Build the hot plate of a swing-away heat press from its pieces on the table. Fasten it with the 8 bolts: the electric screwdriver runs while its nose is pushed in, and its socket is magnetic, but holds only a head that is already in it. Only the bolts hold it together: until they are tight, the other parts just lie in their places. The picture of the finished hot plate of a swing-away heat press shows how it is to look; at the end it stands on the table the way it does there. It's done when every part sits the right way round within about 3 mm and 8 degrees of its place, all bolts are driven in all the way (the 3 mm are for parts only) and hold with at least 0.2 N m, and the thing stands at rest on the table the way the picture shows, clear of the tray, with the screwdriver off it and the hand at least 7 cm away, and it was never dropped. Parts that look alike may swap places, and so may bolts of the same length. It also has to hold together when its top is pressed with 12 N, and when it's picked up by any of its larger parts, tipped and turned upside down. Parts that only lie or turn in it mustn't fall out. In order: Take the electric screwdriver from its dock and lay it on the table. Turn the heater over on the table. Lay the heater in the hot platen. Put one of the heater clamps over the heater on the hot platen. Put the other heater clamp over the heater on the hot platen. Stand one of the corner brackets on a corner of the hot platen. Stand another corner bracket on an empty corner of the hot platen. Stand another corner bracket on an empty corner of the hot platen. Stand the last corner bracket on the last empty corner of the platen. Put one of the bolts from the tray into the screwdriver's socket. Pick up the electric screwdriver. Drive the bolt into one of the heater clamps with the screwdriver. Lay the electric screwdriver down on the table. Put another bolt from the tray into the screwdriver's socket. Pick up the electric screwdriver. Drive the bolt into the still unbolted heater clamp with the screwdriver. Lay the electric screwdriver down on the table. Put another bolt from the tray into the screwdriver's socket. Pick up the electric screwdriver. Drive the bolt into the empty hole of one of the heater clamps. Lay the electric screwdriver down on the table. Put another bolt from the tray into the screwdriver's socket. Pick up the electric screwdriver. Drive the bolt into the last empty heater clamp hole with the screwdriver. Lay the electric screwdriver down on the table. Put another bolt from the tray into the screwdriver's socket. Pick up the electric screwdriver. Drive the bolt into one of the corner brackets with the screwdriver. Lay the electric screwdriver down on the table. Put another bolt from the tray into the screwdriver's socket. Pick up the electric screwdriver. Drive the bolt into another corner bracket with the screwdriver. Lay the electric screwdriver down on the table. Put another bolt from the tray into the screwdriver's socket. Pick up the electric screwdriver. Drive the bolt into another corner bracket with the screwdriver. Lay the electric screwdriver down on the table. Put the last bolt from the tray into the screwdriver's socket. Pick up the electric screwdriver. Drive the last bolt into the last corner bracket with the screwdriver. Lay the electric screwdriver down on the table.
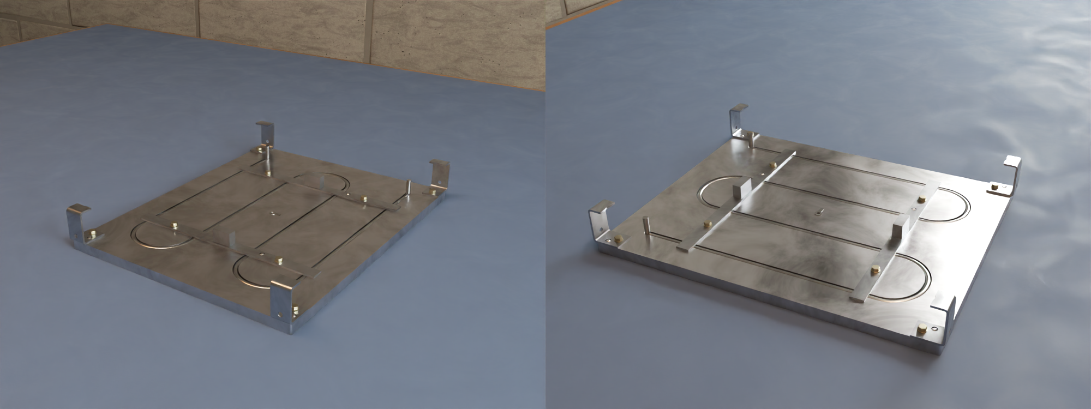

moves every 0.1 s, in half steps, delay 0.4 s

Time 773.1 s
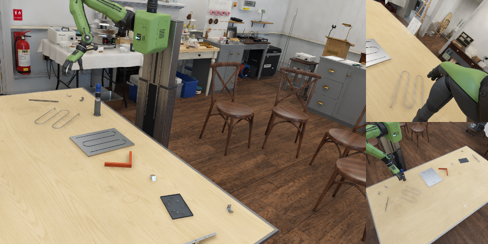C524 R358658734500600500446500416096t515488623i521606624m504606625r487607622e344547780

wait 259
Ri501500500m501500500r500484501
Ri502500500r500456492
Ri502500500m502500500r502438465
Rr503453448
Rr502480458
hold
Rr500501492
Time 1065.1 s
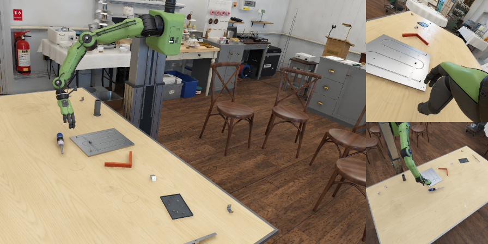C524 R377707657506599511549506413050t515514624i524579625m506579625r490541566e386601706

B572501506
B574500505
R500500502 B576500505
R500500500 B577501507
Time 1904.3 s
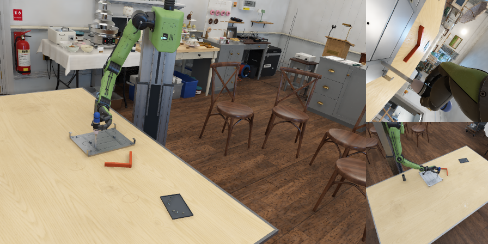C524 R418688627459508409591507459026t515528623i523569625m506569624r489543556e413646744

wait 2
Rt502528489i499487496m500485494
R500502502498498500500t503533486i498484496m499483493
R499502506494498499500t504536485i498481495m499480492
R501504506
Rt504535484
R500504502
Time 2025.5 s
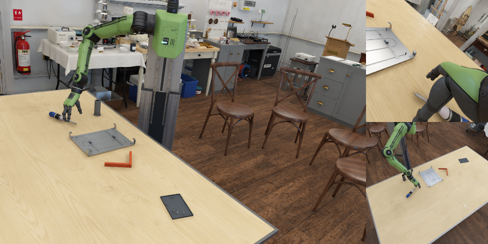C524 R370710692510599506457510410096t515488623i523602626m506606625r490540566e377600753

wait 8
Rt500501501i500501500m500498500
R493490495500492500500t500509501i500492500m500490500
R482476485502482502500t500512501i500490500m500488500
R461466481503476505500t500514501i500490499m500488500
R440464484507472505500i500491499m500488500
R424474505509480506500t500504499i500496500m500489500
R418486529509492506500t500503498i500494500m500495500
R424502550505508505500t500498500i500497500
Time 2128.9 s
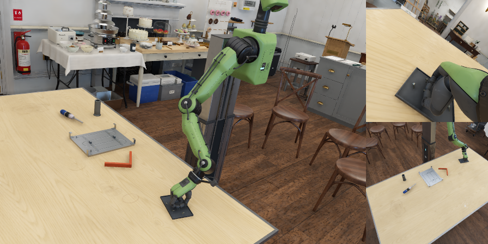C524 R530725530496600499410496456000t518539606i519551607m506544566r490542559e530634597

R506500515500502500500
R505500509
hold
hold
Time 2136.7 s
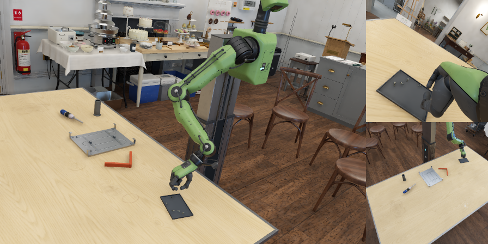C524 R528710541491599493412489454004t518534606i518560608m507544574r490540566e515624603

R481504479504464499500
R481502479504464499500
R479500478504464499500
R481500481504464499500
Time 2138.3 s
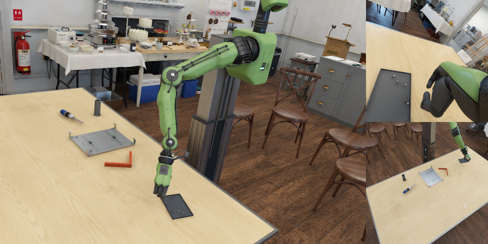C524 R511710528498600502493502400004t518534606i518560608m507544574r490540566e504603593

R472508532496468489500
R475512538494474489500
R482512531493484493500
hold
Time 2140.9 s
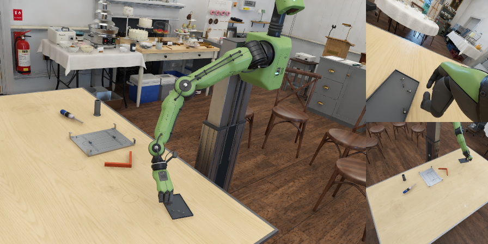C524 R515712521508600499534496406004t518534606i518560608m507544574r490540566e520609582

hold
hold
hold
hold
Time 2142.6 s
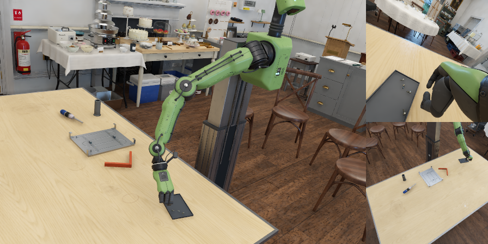C524 R515712521508600499534497406004t518534606i518560608m507544574r490540566e520609582

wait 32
R502502500
R506512503498498502500
R511522506495498505500
R517532509495498507500
R521536510494498509500
R521532508495496507500
R517524505495496505500
R511518504497498504500
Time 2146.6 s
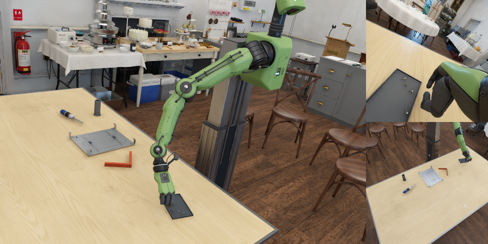C524 R517716521506600497535495407004t518534606i518560608m507544574r490540566e521611583

R508512501497500504500
hold
hold
R500500502500500500500
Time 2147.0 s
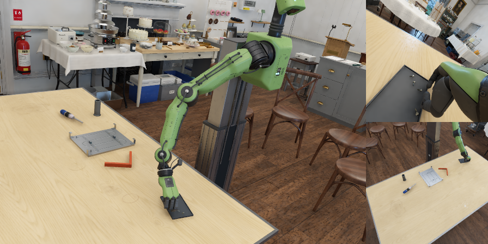C524 R520722522501600493538493408004t518534606i518560608m507544574r490540566e524617586

hold
hold
hold
hold
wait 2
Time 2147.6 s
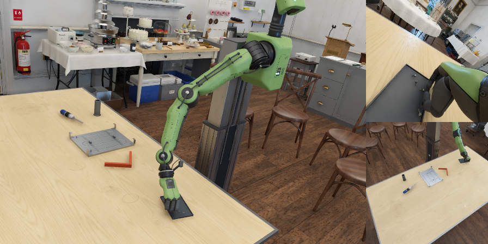C524 R521723523500600493538493408004t518534606i518560608m507544574r490540566e525618586

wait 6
R502500500502504498500
R506502501505514495500
R508504501507522493500
R508506501507526493500
R508506501507522493500
R510508500503514496500
R508508499
hold
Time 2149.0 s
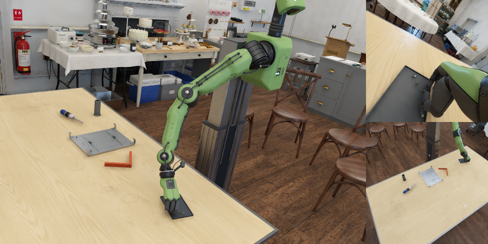C524 R522723523502600496529495405004t518534606i518560608m507544574r490540566e525618587

hold
R500500500
hold
hold
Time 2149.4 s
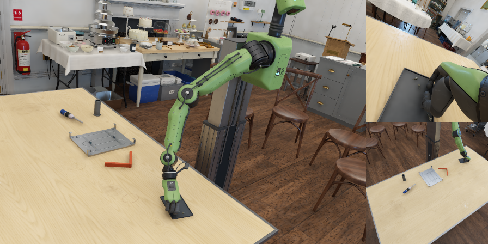C524 R524725523505600498519497402004t518534606i518560608m507544574r490540566e525619587

hold
hold
hold
hold
R500502500
hold
R500504500500502500500
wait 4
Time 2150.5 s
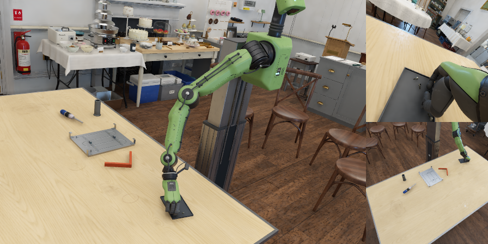C524 R524725523505600498519497402004t518534606i518560608m507544574r490540566e526620587

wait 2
Rt500505500i500495500
hold
Ri501495500
Ri501495500
R500496502i501495500
R500502500t500501500i500497500
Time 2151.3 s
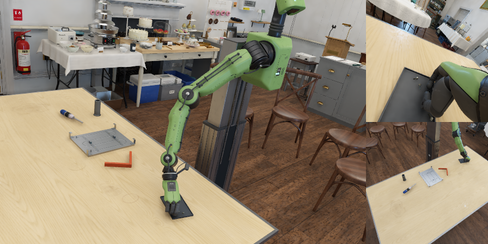C524 R524726523505600498518497402002t518535606i518559608m507544574r490540566e526620587

R500502500t500503500
R502502500t500500499i500499499
Rt501503498i501497498m500500498r500500498
Ri501496498m500500497r500500497
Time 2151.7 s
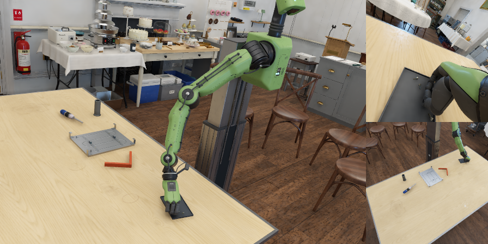C524 R524726523505600498518497402000t518539606i519552608m507544574r490540566e526620587

Rm500500497
Rt500503499m500500497r500500497
Rm500500497r500500497
R502496500m500500497
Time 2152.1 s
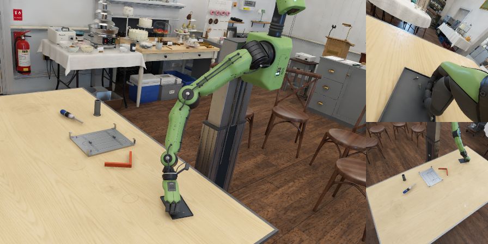C524 R524726523505600498518497402000t518539606i519552607m507544574r490540566e526620587

R502490500502500500500m500500497r500500497
R500486500502500500500m500500497
R498484500502498498500m500500497r500501498
R498486500
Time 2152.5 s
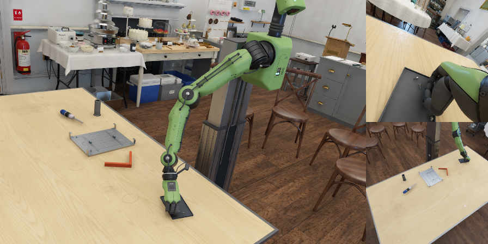C524 R524726523505600498518497402000t518539606i520551608m507544570r490541562e526620587

R500490500502500500500r500501499
Rr500501499
hold
hold
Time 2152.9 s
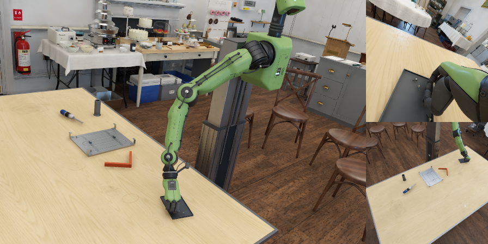C524 R524724523505600499518498402000t518539606i520551608m507544566r490541559e524617587

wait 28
R500492502502500500500
R498476502506500499500
R501458494508498499500
R515446472505494505500
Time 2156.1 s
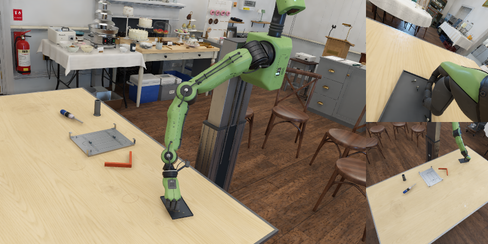C524 R524722523505600500518499402000t518539606i520551608m507544565r490542557e523616587

R535446449500494510500
R551456438496502511500
R561470438490512510500
R562484444486520510500
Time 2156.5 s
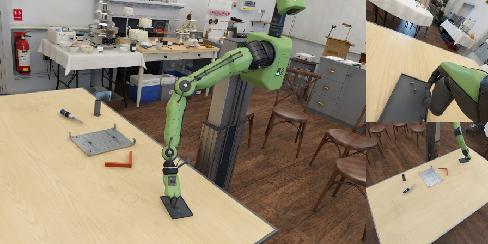C524 R524716522505600504519503402000t518539606i520551608m507544565r490542557e520610585

R557496453486526508500
R549504466488530508500
R541510477493532507500
R535516488497532506500
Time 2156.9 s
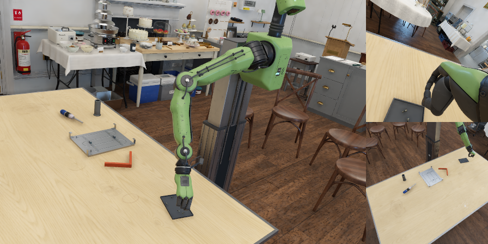C524 R534708509497600500516500401000t518539606i520551608m507544565r490542557e519602576

R527516495499526504500
R516508499
R506502499500504502500
R500500500
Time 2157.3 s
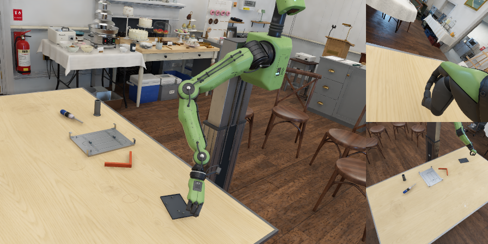C524 R543709503491599494494494400000t518539606i520551608m507544565r490542557e524611577

hold
hold
hold
B496500499
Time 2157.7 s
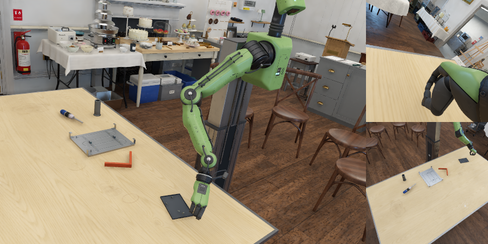C524 R546711503488599495485493401000t518539606i520551608m507544565r490542557e528618579

R498500502 B489500499
B482500498
R493498505 B476500497
R493498505 B469500495
R493498503500502500500 B463500494
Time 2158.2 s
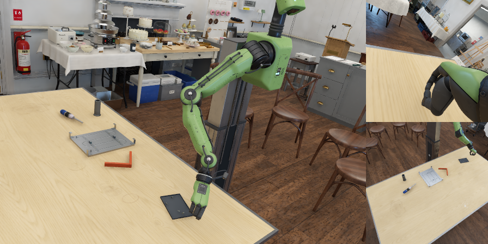C524 R546711503488599495485493401000t518539606i520551608m507544565r490542557e527618579

R493498503 B457500493
R493498503 B452500493
R495500503 B446500492
R495500503 B442501492
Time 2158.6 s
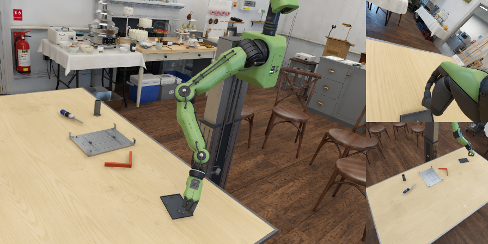C524 R538711511488599495484494401000t518539606i520551608m507544565r490542557e520617587

B438501491
R496498501 B433501492
R500498500 B430501492
R500498502 B428501491
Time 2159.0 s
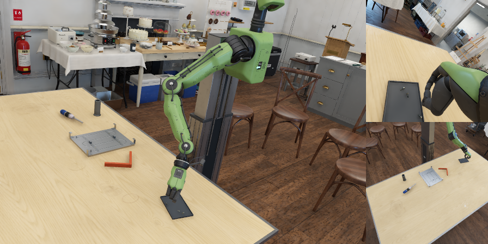C524 R520711527488599496481494402000t518539606i520551608m507544565r490542557e505617603

R500498502500502500500 B426501491
B425501491
R500500500 B424501490
B423501490
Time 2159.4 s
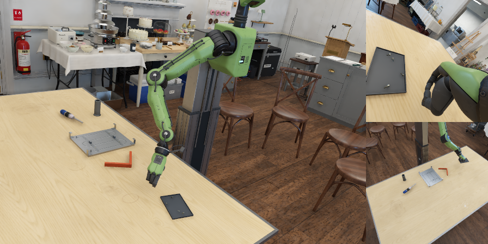C524 R498711549488599496479494402000t518539606i520551608m507544565r490542557e485616625

R498500502 B424501490
B425501491
R500500500 B427500491
B429500491
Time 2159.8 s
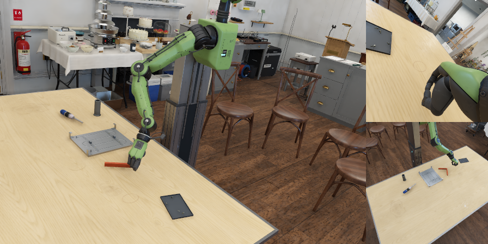C524 R474711576488599497475494403000t518539606i520551608m507544565r490542557e463616652

B432501490
B435501490
R502500500 B439500493
R507498497 B444500494
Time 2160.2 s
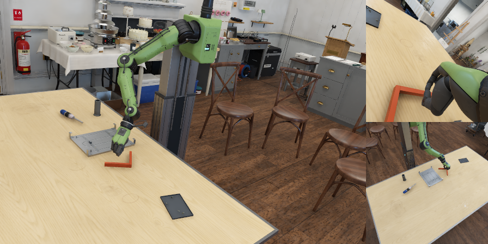C524 R450711603488599497472494404000t518539606i520551608m507544565r490542557e442616679

B449500492
B455500492
R502502498500498500500 B460500494
R504502499 B466500495
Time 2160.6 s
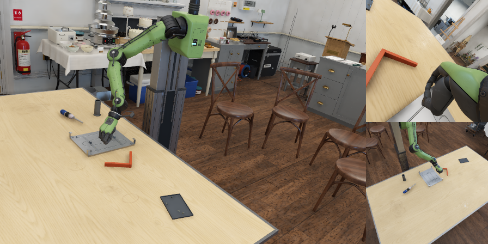C524 R430711627488599497470494405000t518539606i520551608m507544565r490542557e424616703

R507500497 B472500496
R507500497 B479500497
R507500495 B486500498
B493500499
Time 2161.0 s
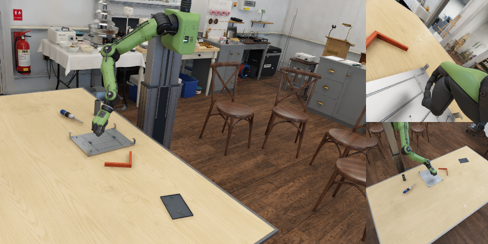C524 R417711644488599497469493405000t518539606i520551608m507544565r490542557e412617721

Rt501503498 B498500494
R491500507500502500500 B500500481
R466500523502506500500 B501500462
R441500539502512498500 B501500446
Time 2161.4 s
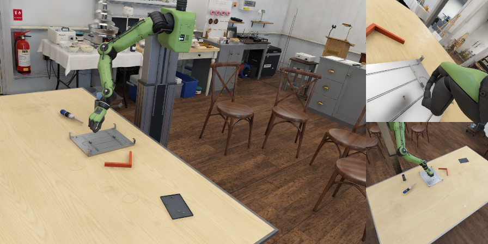C524 R411711652488599497468493405000t518539606i520551608m507544565r490542557e406617730

R435498546502514498500 B500500436
R450498540502512498500 B500500434
R474498524 B500500439
R500500502 B500500450
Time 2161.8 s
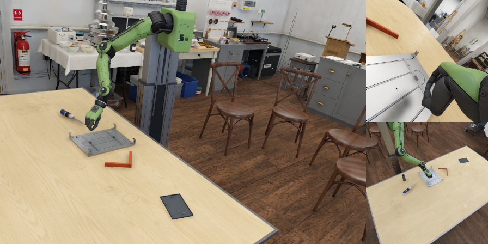C524 R402711659487599499462494408000t518539606i520551608m507544565r490542557e402615735

R522500477500496502500 B500500466
R540500454498490502500 B500500485
R551500442498486502500
R548500445498486502500
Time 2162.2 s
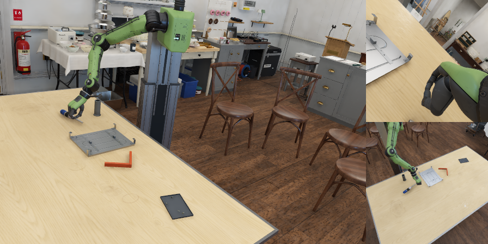C524 R372711688489599503439496421000t518539606i520551608m507544565r490542557e391610756

R535500463500490502500
R518500481
R505500495
hold
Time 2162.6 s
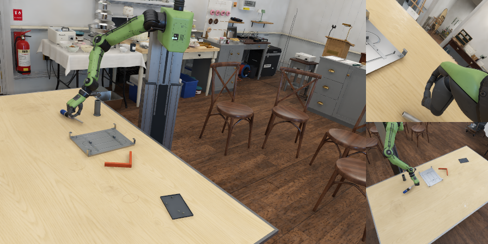C524 R372711688488599502439494421000t518539606i520551608m507544565r490542557e392614761

hold
hold
hold
hold
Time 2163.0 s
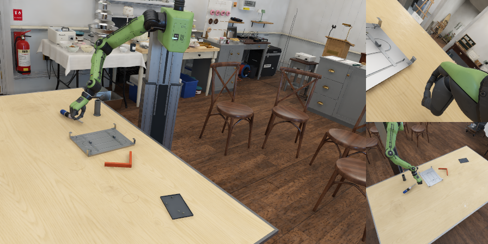C524 R377711683487599501442493418000t518539606i520551608m507544565r490542557e394618759

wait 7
Rt500504498
hold
hold
hold
hold
hold
